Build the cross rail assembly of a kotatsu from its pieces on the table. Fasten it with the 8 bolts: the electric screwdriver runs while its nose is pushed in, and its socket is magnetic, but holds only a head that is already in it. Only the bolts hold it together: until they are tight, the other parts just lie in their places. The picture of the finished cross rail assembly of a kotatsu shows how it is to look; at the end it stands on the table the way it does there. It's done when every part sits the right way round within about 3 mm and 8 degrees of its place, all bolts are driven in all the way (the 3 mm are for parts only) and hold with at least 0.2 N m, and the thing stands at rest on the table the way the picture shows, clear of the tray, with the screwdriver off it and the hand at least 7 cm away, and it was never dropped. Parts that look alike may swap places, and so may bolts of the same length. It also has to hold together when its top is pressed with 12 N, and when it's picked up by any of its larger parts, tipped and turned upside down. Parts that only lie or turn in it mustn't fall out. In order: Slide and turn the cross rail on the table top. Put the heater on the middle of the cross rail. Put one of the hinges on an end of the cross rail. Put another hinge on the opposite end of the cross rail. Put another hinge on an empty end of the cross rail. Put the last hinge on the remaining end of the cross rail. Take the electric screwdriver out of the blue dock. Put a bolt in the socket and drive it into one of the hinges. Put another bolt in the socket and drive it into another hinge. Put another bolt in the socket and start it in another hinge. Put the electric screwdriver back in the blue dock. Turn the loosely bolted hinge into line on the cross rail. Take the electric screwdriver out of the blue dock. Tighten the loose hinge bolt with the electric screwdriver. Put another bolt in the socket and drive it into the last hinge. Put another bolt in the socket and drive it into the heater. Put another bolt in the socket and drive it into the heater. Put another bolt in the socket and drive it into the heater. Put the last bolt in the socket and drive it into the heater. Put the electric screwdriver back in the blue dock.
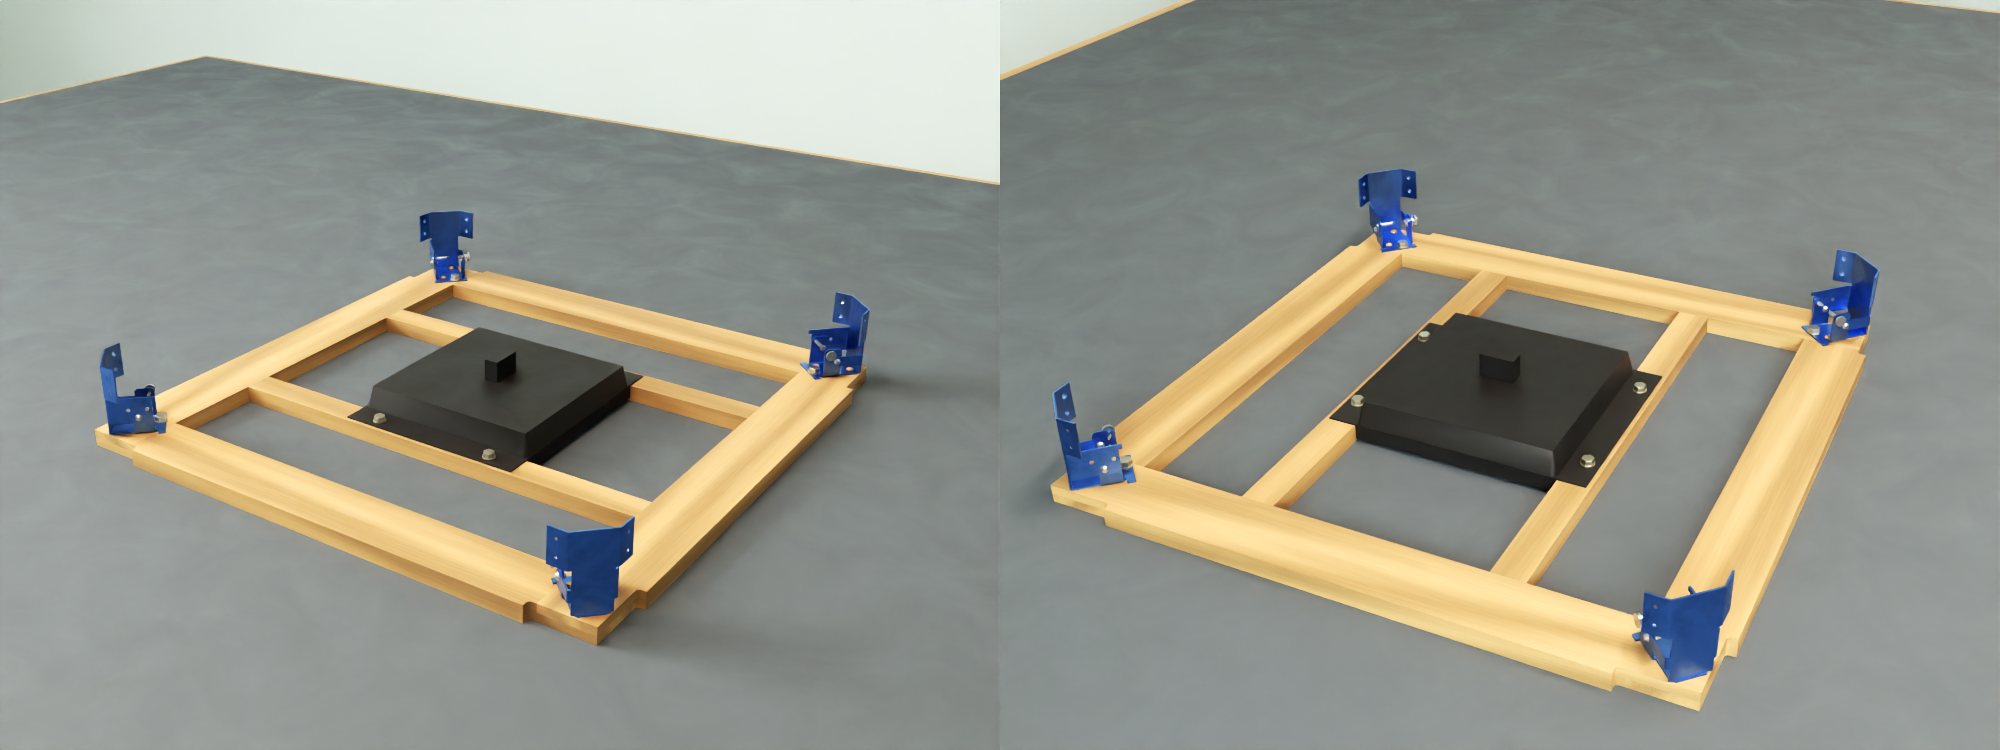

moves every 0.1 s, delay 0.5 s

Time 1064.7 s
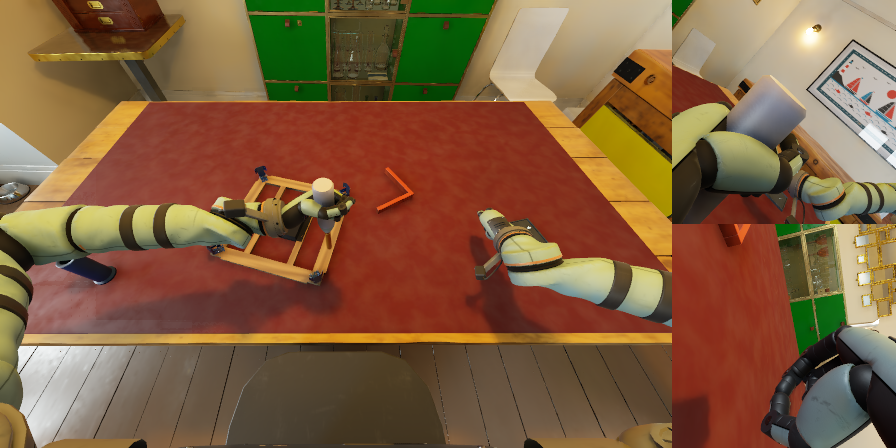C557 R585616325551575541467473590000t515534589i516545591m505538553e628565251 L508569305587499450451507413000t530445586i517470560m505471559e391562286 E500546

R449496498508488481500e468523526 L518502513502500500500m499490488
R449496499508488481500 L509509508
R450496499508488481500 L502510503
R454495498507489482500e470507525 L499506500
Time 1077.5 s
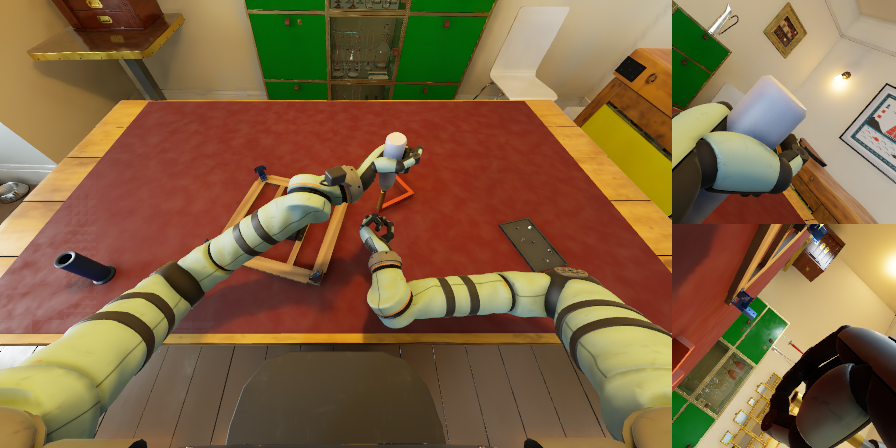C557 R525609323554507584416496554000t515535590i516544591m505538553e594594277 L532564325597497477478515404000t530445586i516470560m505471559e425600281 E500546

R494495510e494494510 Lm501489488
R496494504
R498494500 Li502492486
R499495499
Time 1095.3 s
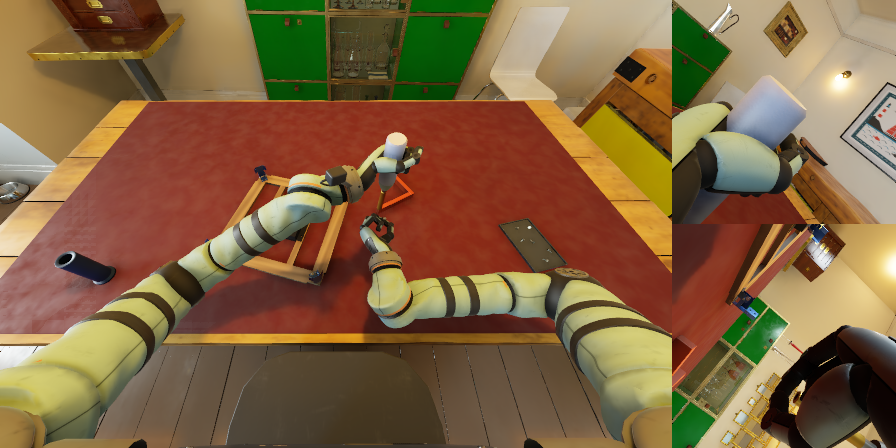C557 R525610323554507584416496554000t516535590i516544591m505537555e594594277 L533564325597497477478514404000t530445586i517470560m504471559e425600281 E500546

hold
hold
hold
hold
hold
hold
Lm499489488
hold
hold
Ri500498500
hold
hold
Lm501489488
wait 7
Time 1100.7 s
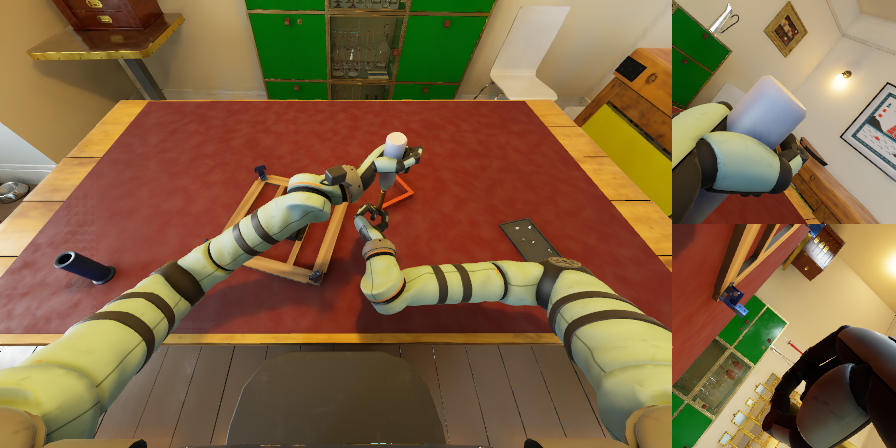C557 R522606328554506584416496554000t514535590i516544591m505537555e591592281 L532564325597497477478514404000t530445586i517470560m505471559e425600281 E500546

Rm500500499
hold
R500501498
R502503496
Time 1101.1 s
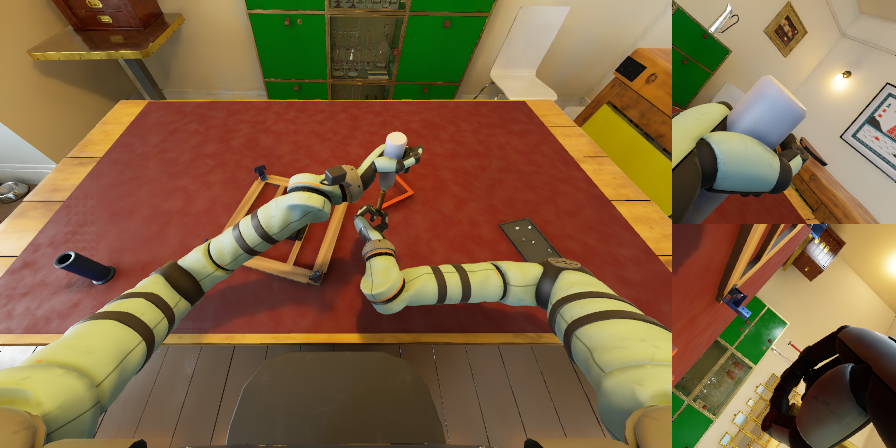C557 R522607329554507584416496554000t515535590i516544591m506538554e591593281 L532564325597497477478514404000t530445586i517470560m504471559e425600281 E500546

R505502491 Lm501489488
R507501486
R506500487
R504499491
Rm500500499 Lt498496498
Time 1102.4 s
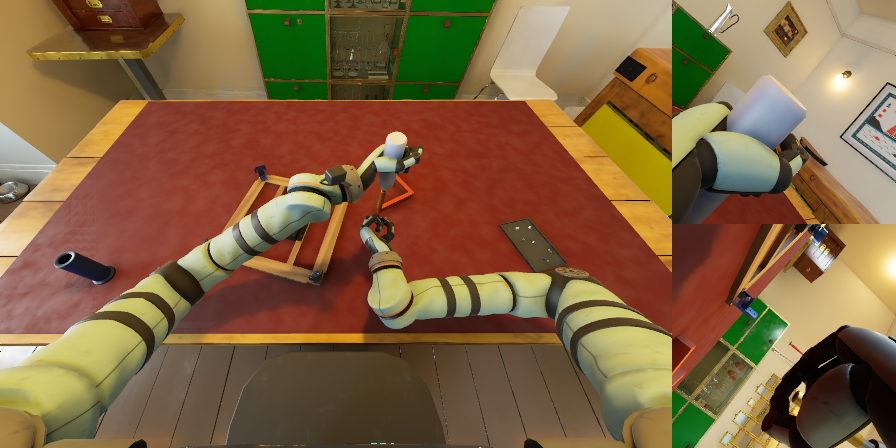C557 R525609323554506584416497554000t515535590i516544591m506538552e594594277 L532564325597497477478514404000t530445585i517470560m504471559e425600281 E500546

Lt498496497
hold
hold
hold
Lm499489488
hold
hold
hold
hold
hold
Lm501489488
hold
Lt499496498
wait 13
Lm499489488
hold
hold
hold
hold
hold
Lm501489488
hold
Lt498495497
hold
hold
hold
hold
hold
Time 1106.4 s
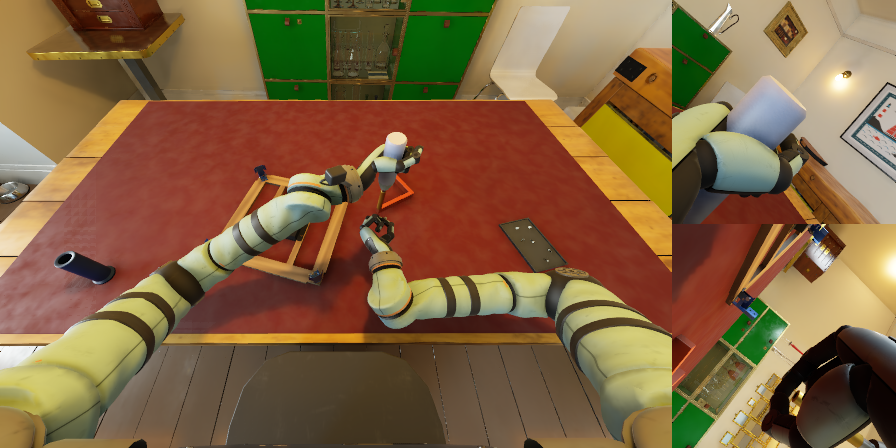C557 R525609323554506584416497554000t515535590i516544591m506538552e594594277 L532564325597497477478514404000t530445585i517470560m504471559e425600281 E500546

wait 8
Lm499489488
hold
hold
hold
hold
hold
Lm501489488
hold
hold
hold
hold
L503498499500500502500
L507500500499499505500
L511501501499499508500
L513501502499498510500
L512501502499498510500
L510500501499498509500
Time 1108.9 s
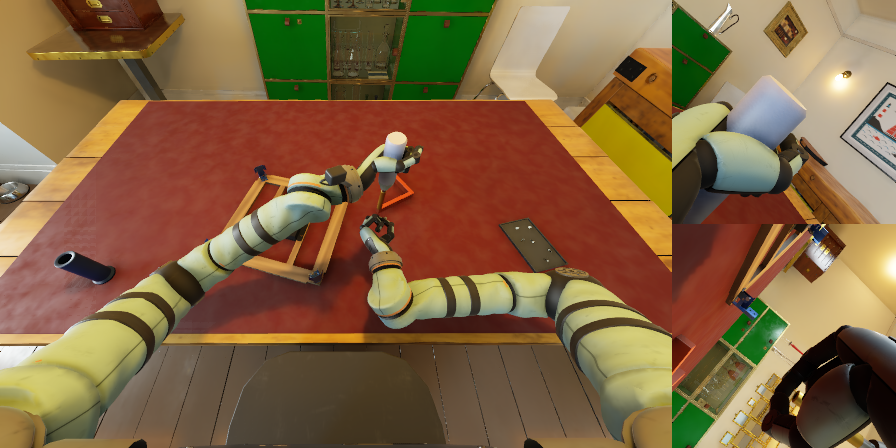C557 R525609323554506584416497554000t515535590i516544591m506538552e594594277 L533564325597498477478514404000t530445585i517470560m505471559e426600281 E500546

L507500499499499506500
hold
hold
hold
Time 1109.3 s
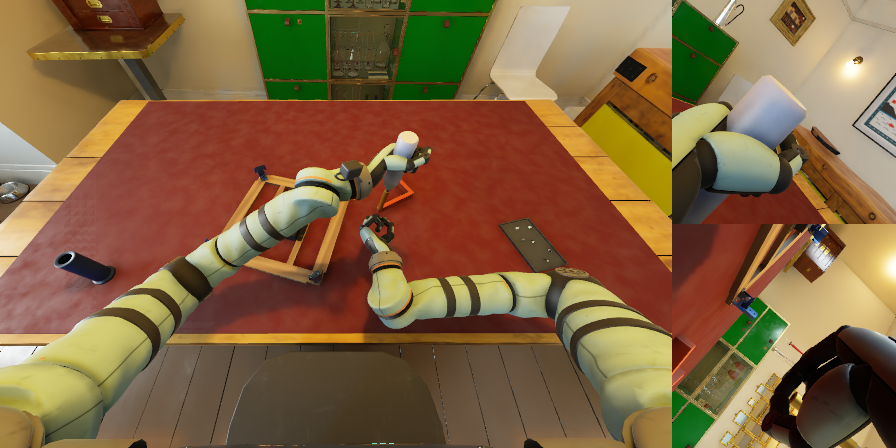C557 R525609323554506584416497554000t515535590i516544591m506538552e594594277 L538566327597508479478509403000t530445585i517470560m505471559e431598284 E500546

L499497499500500501500m499489488
hold
hold
hold
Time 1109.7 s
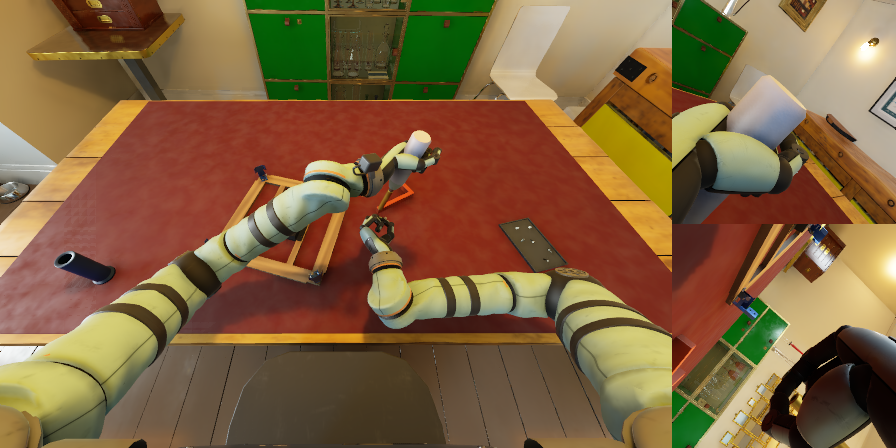C557 R525609323554506584416497554000t515535590i516544591m506538552e594594277 L540567327597514480479507402000t530445585i517470560m505471559e433597285 E500546

hold
hold
Lm501489488
hold
hold
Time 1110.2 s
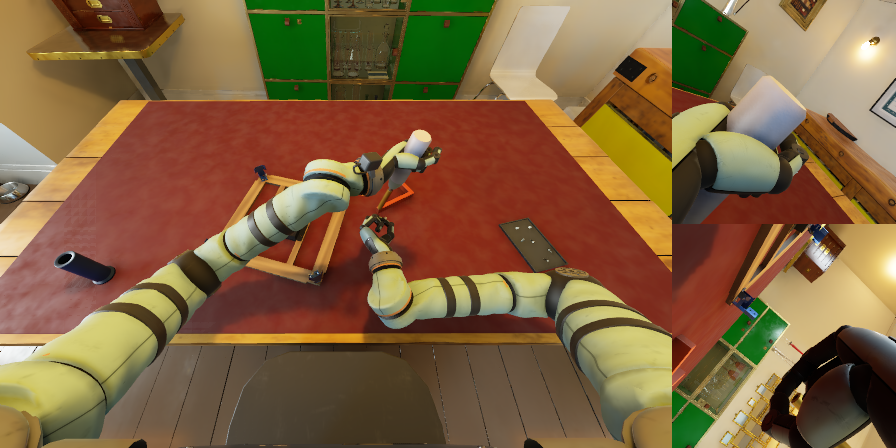C557 R525609323554506584416497554000t515535590i516544591m506538552e594594277 L540566327597515480479506402000t530445585i517470560m505471559e433597285 E500546

hold
hold
hold
hold
hold
Lt499495497i501493485
hold
hold
hold
hold
hold
Lm499489488
Lt498495497
hold
hold
Li502492486
hold
Lm501489488
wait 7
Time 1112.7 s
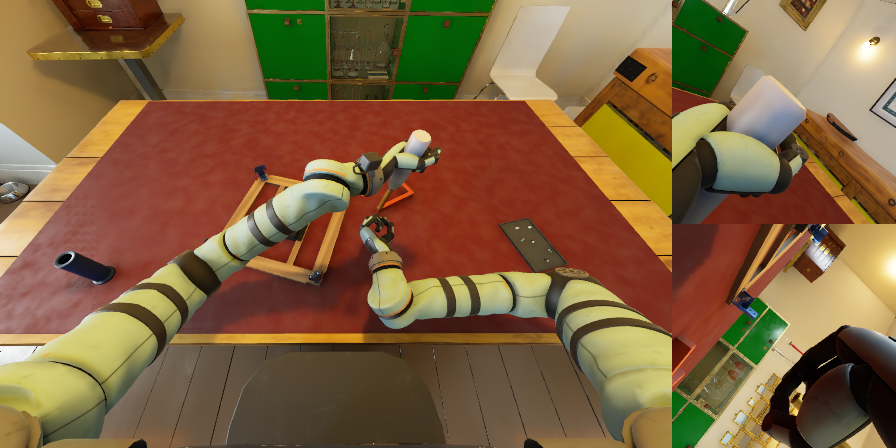C557 R525609323554506584416497554000t515535590i516544591m506538552e594594277 L540566327597515480479506402000t530445585i516470559m504471559e433597285 E500546

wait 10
Lm499489488
hold
hold
hold
hold
hold
Lm501489488
hold
hold
hold
hold
Li502492487
hold
hold
hold
hold
hold
hold
hold
R498498501
R495498505
R492497509e492496509
R491496511 Lm499489488
R493495509
R497494503
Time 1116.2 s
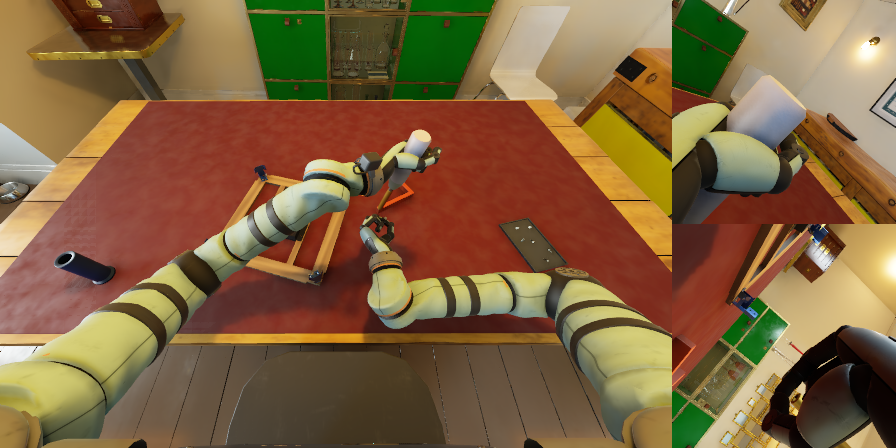C557 R525609323554506584416497554000t515535590i516544591m506538552e594594277 L540566327597515480479506402000t530445585i517470560m505471559e433597285 E500546

R499494500
hold
hold
Lm501489488
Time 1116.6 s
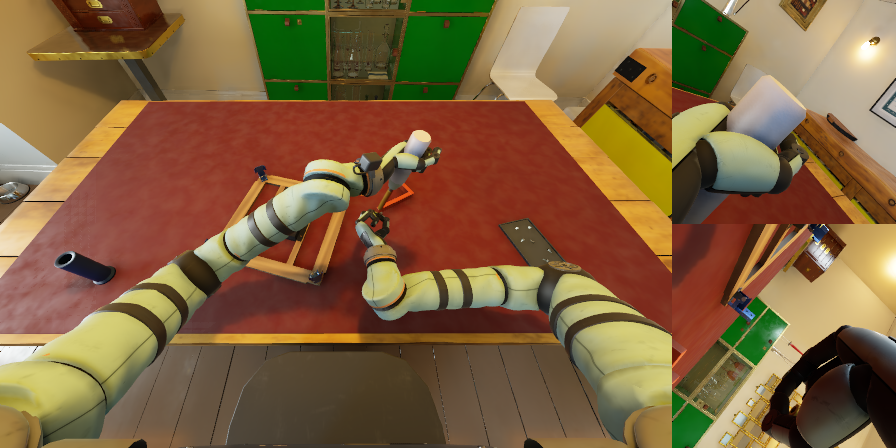C557 R522609328554506584416497554000t515535590i516543591m506538552e591593280 L540567327597515480479506402000t530445585i517470560m504471559e433597285 E500546

hold
Li501492486
R500497499
R499496499
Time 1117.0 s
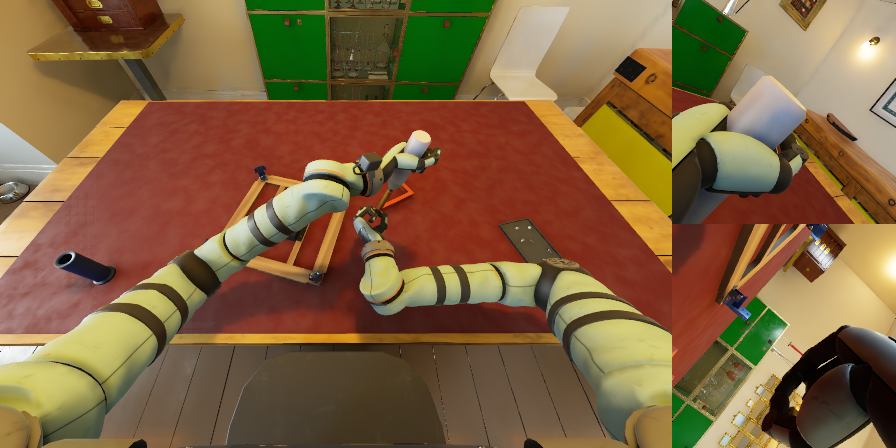C557 R521607328554506584416497554000t515535590i516543591m506538552e590593280 L540567327597515480479506402000t530445585i517470560m505471559e433597285 E500546

hold
hold
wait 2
Li502492486
R500498499
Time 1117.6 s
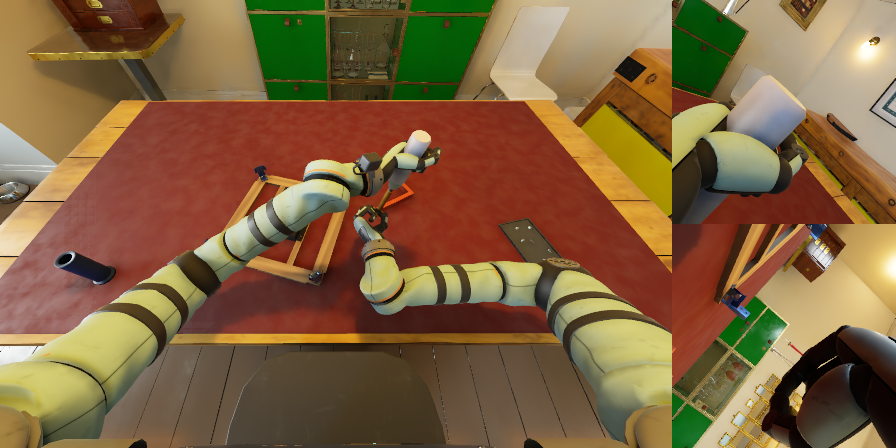C557 R521607328554506584416497554000t515535590i516543591m506538552e590593281 L540567327597515480479506402000t530445585i516470560m505471559e433597285 E500546

R500497499
R500495499
hold
Lm499489488
R499499499 L499499499
R499500499
R499502499
R499503499
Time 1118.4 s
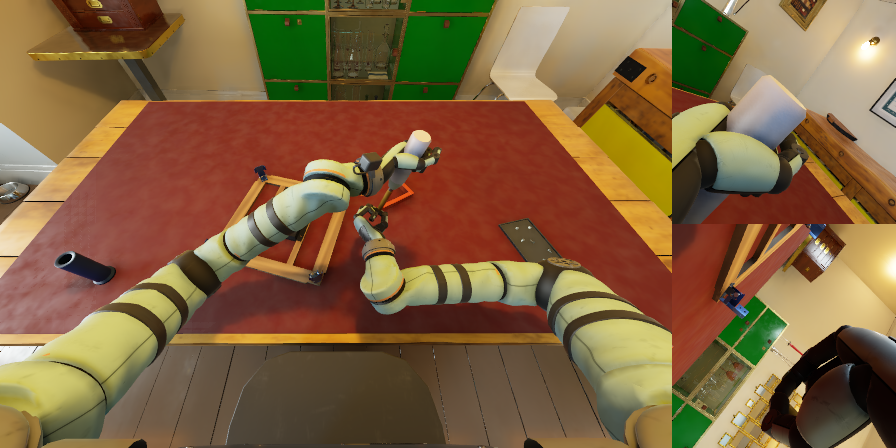C557 R521606328554506584416497554000t515535590i516544591m506538552e591592281 L540566327597515480479506402000t530445585i517470560m505471559e433597285 E500546

Rm500500501
hold
Lm501489488
Rt500504498m500500501 Lt498496498
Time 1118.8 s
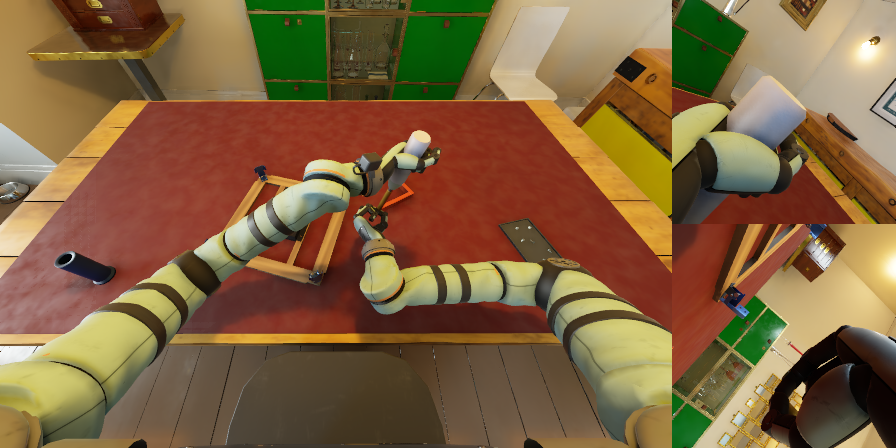C557 R521607328554506584416497554000t515535590i516543591m506538552e590593281 L540567327597515480479506402000t530445585i517470560m504471559e433597285 E500546

hold
R500499499
R500501498t500505497
R501504496i501496498
R504503491m500500499
R508500487
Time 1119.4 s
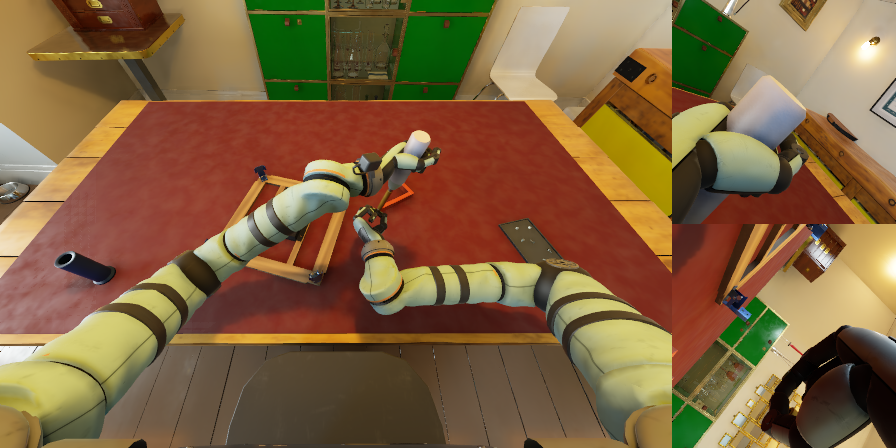C557 R521607328554506584416497554000t515535590i516543591m506537553e590593280 L540567327597515480479506402000t530445586i517470560m505471559e433597285 E500546

R508499488e508498496
R506499491t500506497
R502499495
R500499498
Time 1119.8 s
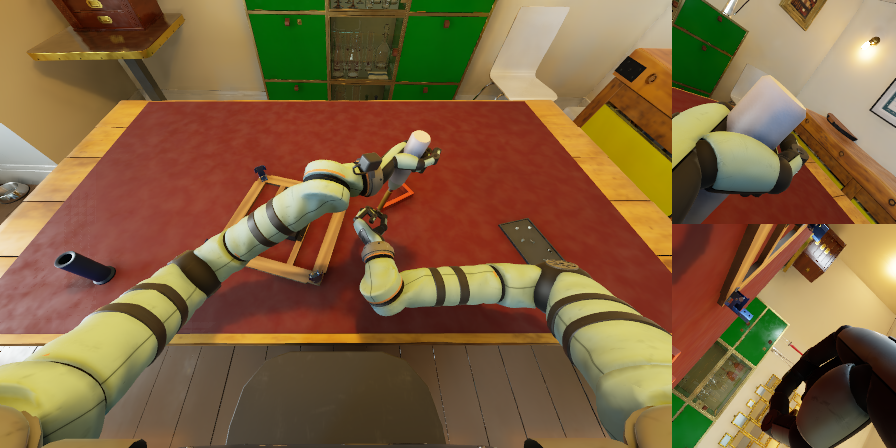C557 R522609327554506584416497554000t515535591i516543591m506537554e591594279 L540567327597515480479506402000t530445586i517470560m505471559e433597285 E500546

hold
hold
hold
Lm499490488
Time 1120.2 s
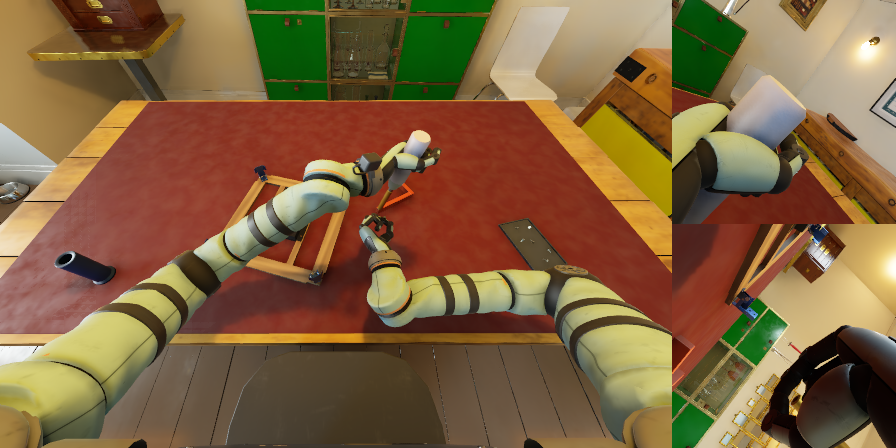C557 R525609323554506584416497554000t515535591i516543591m506537553e594594277 L540567327597515480479506402000t530445586i517470560m505471559e433597285 E500546

hold
hold
hold
Lt498495497
hold
hold
Lm501490488
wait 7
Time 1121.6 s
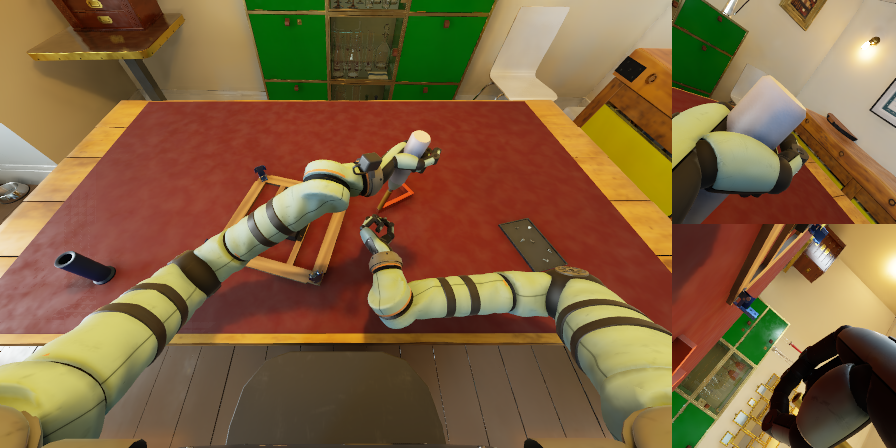C557 R525609323554506584416497554000t515535591i516543591m506537553e594594277 L540567327597515480479506402000t530445585i517470560m504471559e433597285 E500546

hold
Lt499496497
hold
hold
hold
hold
hold
hold
Lm499490488
hold
hold
Lt498496498
hold
hold
hold
Lm501490488
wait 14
Lm499490488
hold
hold
hold
hold
hold
Lm501490488
hold
hold
hold
hold
hold
hold
hold
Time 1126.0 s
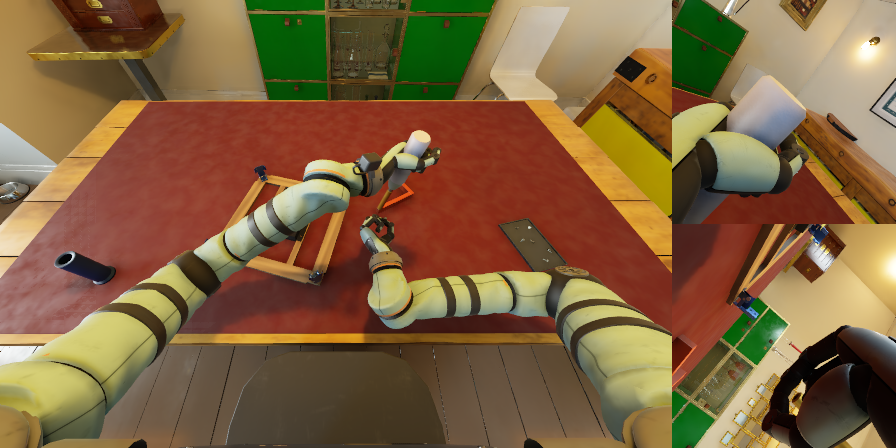C557 R525609323554506584416497554000t515535591i516543591m506537553e594594277 L540567327597515480479506402000t530445585i517470560m505471559e433597285 E500546

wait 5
R499501499
R498506498499500501500 Lm499490488
R497507496494500505500
R495505495487500510500
R494504494482500514500
R494503493480500515500e503499499
R494502494479500516500
R494502495479500516500 Lm501490488
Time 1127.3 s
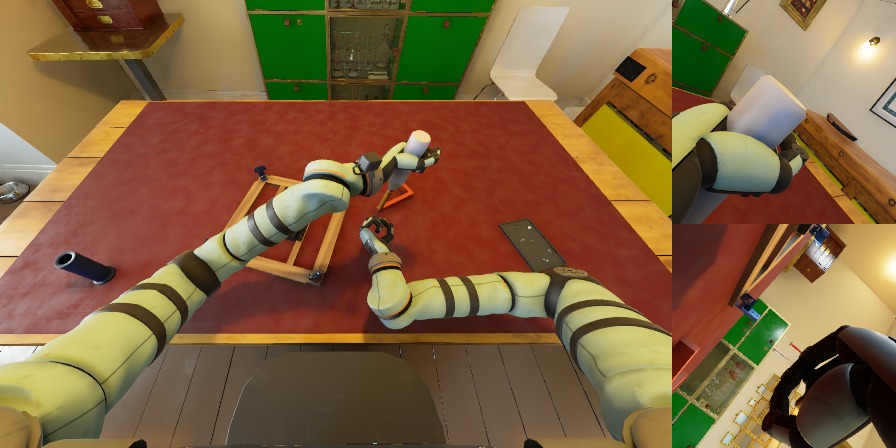C557 R525612323554509584416497554000t515535591i516543591m506537553e594595276 L540567327597515480479506402000t530445585i517470560m504471559e433597285 E500546

R495503495479501516500
R495503494479501516500e507492501
R495503494480500516500
R496503495479500516500t501505497
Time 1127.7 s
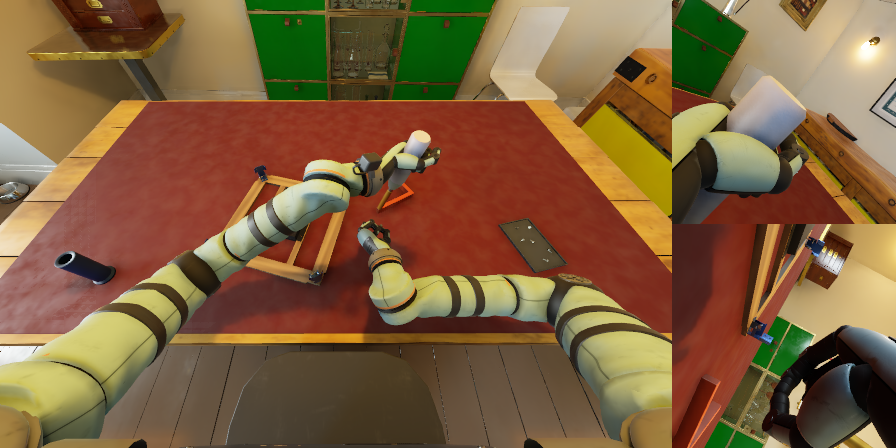C557 R523614321549542576417495556000t515535591i516543591m506537553e595595275 L540567327597515480479506402000t530445585i517470560m504471559e433597285 E500546

R496503496479500516500
R496503496479500516500
R496505495479500516500i501495497
R496506495480500516500
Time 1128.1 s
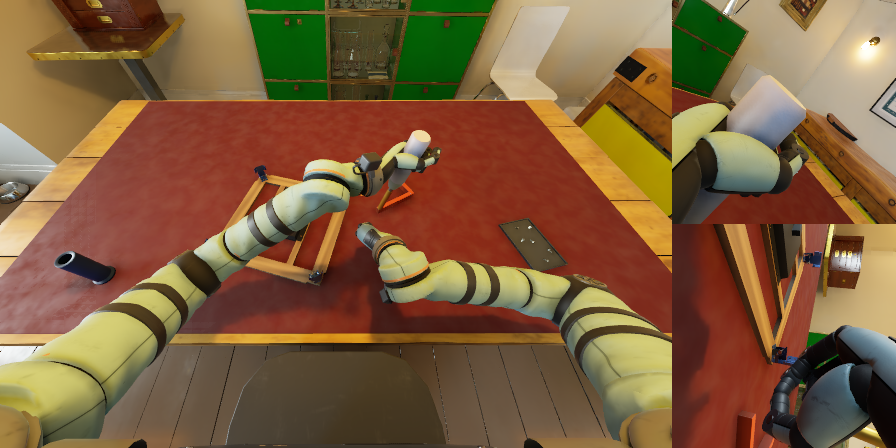C557 R520616319535575557419493558000t515535591i516543591m506537553e598593275 L540567327597515480479506402000t530445585i517470560m505471559e433597285 E500546

R497511497484500513500
R498519498489500508500t501506497
R498521498495500504500 Li501492486
R499517498
